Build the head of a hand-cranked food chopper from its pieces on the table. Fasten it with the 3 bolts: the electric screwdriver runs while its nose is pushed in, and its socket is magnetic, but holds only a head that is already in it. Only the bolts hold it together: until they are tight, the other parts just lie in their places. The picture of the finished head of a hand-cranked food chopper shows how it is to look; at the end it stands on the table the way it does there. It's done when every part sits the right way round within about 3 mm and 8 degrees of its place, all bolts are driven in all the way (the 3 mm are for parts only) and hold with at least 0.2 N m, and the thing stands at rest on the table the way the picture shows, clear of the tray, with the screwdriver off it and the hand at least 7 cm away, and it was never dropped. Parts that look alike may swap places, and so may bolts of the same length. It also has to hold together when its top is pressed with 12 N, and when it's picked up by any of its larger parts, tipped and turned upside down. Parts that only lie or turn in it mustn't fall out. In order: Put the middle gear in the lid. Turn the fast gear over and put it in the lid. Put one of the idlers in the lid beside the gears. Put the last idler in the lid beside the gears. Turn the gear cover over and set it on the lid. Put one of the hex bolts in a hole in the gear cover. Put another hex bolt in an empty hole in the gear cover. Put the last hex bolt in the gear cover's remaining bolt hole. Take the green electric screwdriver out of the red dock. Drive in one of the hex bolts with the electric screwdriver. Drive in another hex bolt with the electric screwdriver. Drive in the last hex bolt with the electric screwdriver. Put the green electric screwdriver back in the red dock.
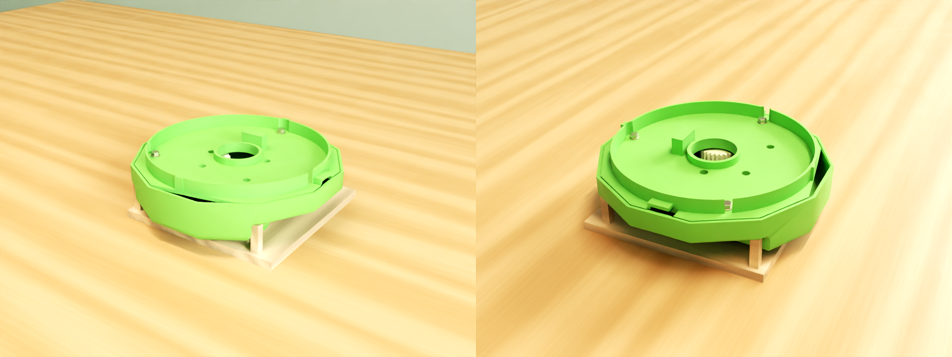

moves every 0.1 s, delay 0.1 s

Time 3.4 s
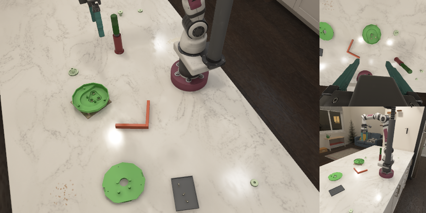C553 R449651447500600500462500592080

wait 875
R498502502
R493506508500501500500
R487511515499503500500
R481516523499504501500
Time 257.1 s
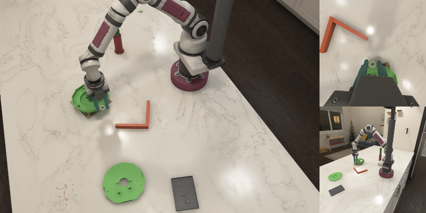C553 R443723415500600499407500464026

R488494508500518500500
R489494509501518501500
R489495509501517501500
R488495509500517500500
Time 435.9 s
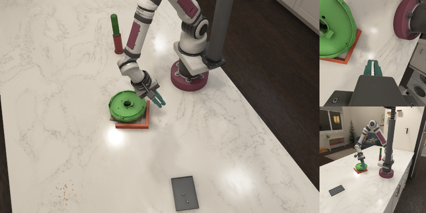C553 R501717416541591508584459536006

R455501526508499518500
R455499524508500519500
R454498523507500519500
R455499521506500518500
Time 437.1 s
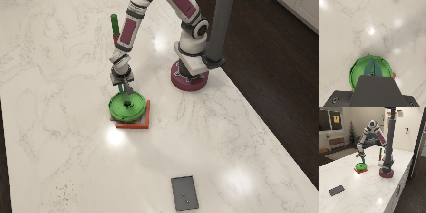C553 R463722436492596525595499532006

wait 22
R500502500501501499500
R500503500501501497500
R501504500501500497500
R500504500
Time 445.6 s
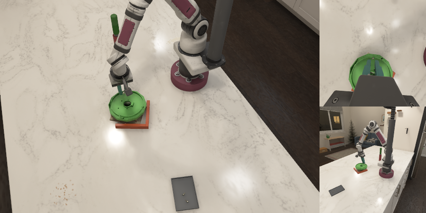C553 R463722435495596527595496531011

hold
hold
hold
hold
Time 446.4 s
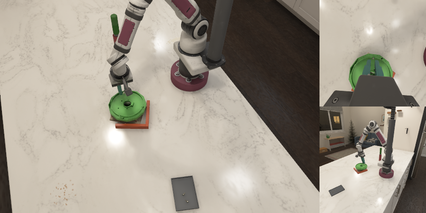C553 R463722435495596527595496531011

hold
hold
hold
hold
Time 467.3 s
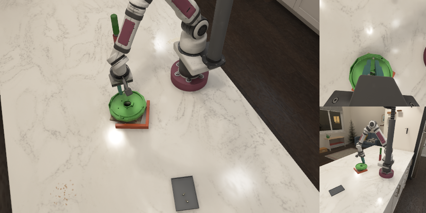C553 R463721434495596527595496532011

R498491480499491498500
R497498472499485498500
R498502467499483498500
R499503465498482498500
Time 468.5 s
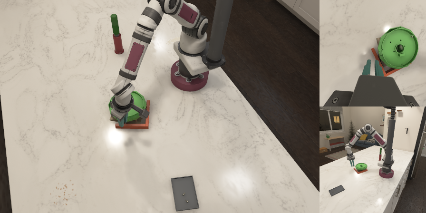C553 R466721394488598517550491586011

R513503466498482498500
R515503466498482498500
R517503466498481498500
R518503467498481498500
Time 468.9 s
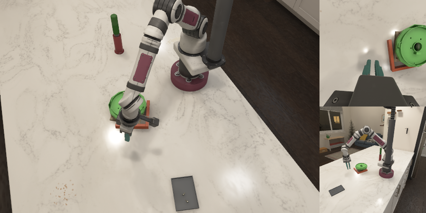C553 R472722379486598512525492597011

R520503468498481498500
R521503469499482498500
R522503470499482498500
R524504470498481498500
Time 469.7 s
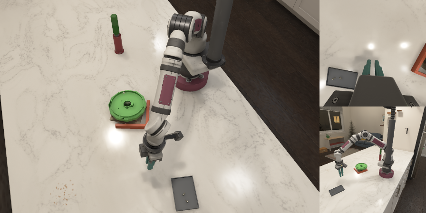C553 R492725353487599502469494595011

R531503475498481498500
R532503476498482499500
R532503477498482499500
R533503479498481498500
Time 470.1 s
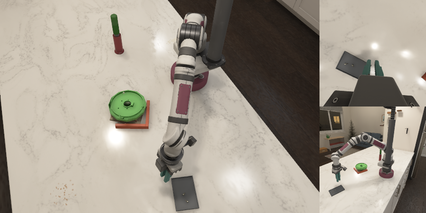C553 R506726342489599497444496583011

R534505481498482498500
R533506482498483499500
R522511488499488499500
R509516495
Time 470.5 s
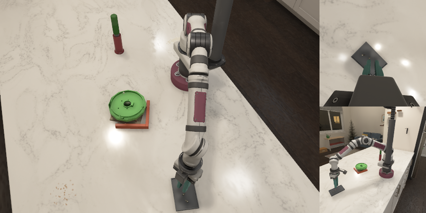C553 R520728334492599493425498566011

R502512498
hold
hold
hold
R500500500
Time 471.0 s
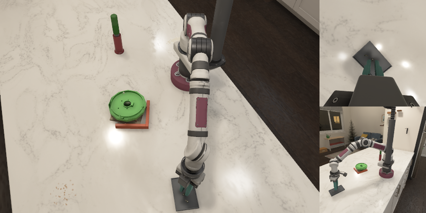C553 R521732334493599493423499564011

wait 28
R500501499500499500500
R500502498500498500500
R500504499
R500505500
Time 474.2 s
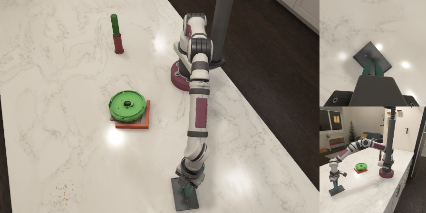C553 R521733333493599492423499563011

R500505500
R500504500
R500503500
R500502500500500500497
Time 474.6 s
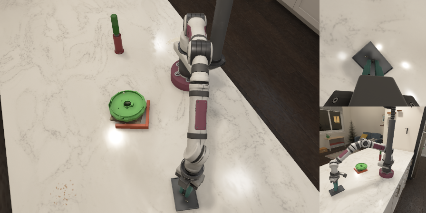C553 R521735333493599492422499563011

hold
hold
hold
hold
hold
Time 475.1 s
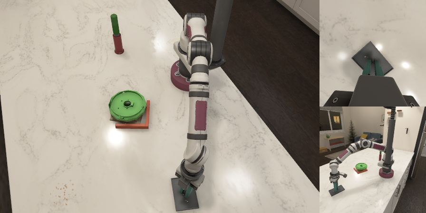C553 R521735333493599493422499563011

R500500500500500500497
hold
hold
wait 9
R500498500
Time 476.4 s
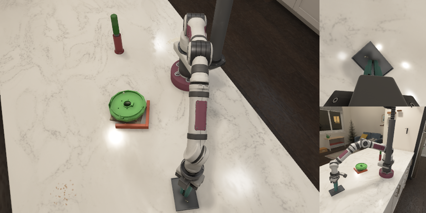C553 R521735333493599492422499563006

R500496500
R500496500500505500500
R500498499500512499500
R501500499500516499500
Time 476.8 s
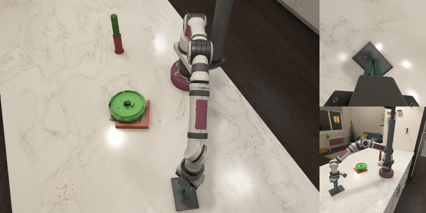C553 R521734333492599493426499567006

R501500500500517499500
R500500500500518499500
R500500499501518499500
R500500499501518499500
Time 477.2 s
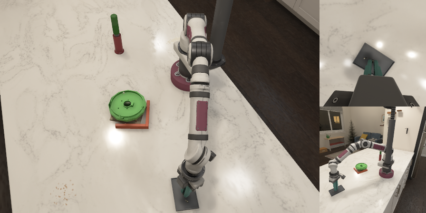C553 R521734333492600495446500584006

R501500499500518499500
R500500499500517499500
R500500499500517499500
R500501500500518500500
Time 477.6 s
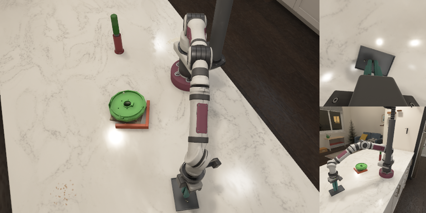C553 R521734332493600498471500596006

R500500499500517500500
R501500499501517500500
R500500499501518500500
R500500499500518500500
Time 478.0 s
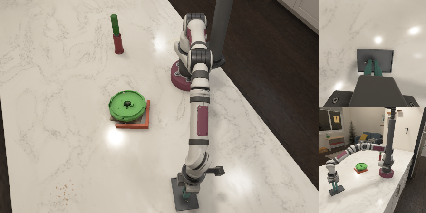C553 R521734332492600501497499600006

R500500499500517500500
R500500499500517500500
R500500499500518500500
R500500500500518500500
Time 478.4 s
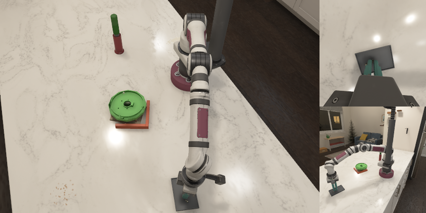C553 R521734332493600503524499597006

R499500499500517501500
R499500499501517501500
R500500499501517500500
R500500499500517501500
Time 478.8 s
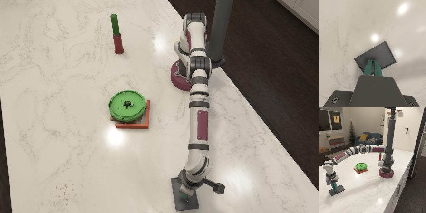C553 R521734331493600506549498587006

R499501499500518501500
R499500499500518501500
R500500500501517501500
R500501500501513501500
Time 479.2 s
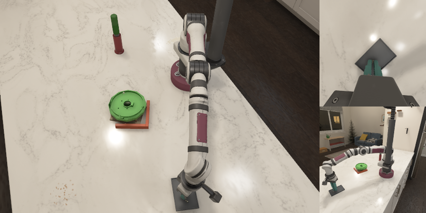C553 R521734331493599508571499570006

R500503500
R500503499
R500502499499500500505
R500502500
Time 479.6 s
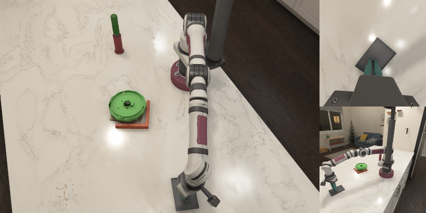C553 R521735331493599509577499564006

R500501500500500500500
hold
hold
hold
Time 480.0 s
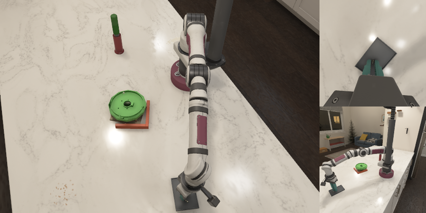C553 R521735331493599509577499564011

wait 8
R500498500499500499500
R500495500496500497500
R500494500492500493500
R501497500489500490500
R501499500487500488500
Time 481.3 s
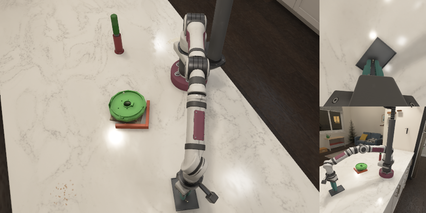C553 R521734331499600502576500564011

R501499499486500488500
R500499499486500488500
R500499500486500488500
R500499500486500487500
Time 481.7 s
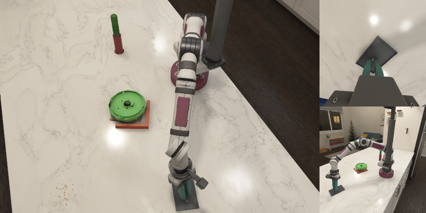C553 R521734330516597482576499565011

R500498499486500487500
R500498499486500488500
R500498500485500488500
R500498500485500487500
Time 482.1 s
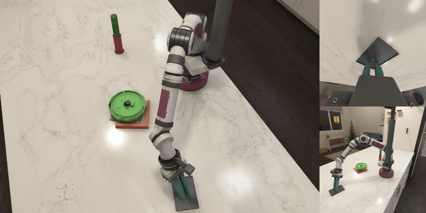C553 R521733330533586462576499565011

R500497499486500487500
R500497499486500488500
R500497500485500488500
R500497501485500488500
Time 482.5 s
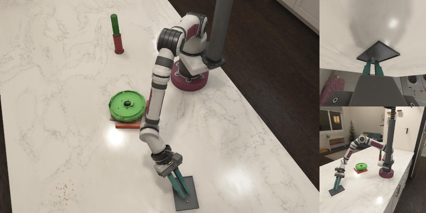C553 R521732330547569445576499565011

R499497501485500488500
R499497501487500489500
R499498501490499491500
R500499500494499494500
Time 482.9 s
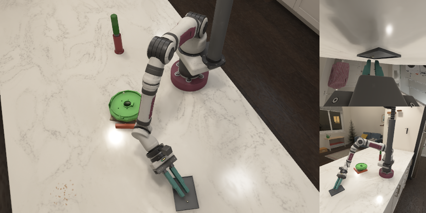C553 R521730331557546432577500564011

R500499500497500498500
hold
hold
hold
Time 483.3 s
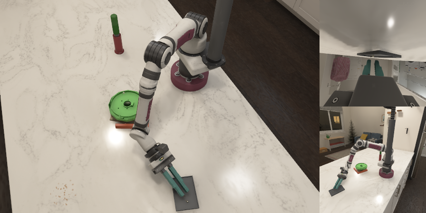C553 R521730331559539430576500565011

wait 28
R500501500
R499503501500501500500
R499505501500502500500
R499505500
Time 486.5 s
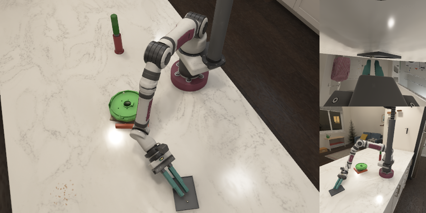C553 R521731331559539429577500564011

R500505500
R500504500
R500503500
R500503500
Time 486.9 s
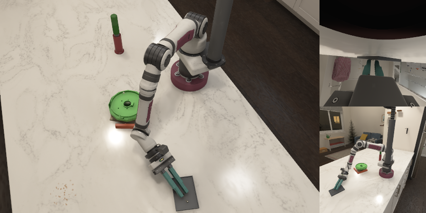C553 R520733331558539429577500563011

R500502500500500500497
R500500500500500500507
hold
R500500500500500500497
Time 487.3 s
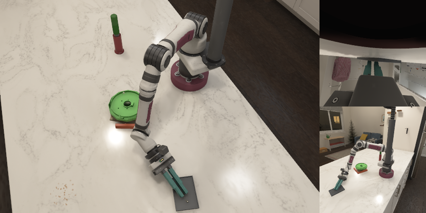C553 R520733331558539429577500563008

hold
hold
hold
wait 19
R499494501
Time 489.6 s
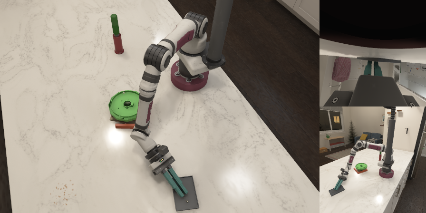C553 R520733331558539429577500563006

R497486502499500502500
R490486505497499508500
R483492510496498513500
R479496513495497516500
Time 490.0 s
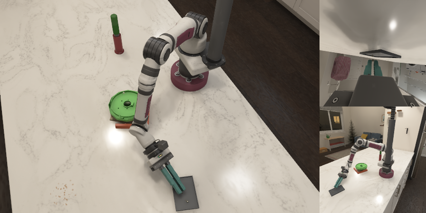C553 R517729333555542428577509564006

R478498513495497517500
R478498513495496518500
R478497514496496518500
R479497515497496518500
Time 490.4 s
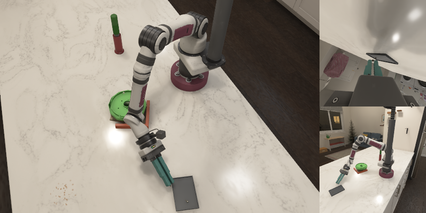C553 R508727339547550427568533566006

R480498515497495518500
R480498516497495517500
R480498517498495517500
R481498516499494518500
